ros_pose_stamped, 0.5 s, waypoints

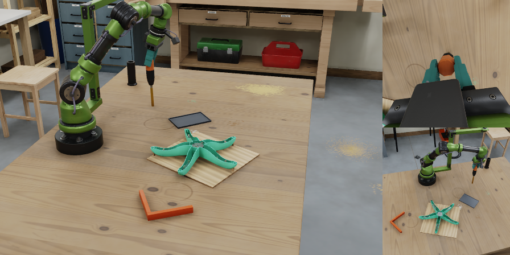R 139 401 200, -29 0 -96, 0 100 0, 31. Camera 789 -1380 809, -23 87 -44, 97 25 -1
pose: {position: {x: 0.1394, y: 0.4012, z: 0.2005}, orientation: {x: 0.000, y: -0.989, z: 0.000, w: 0.149}}
gripper: {position: 0.0312}

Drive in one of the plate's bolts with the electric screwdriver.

pose: {position: {x: 0.1395, y: 0.4006, z: 0.1999}, orientation: {x: 0.000, y: -0.993, z: -0.001, w: 0.117}}
gripper: {position: 0.0302}
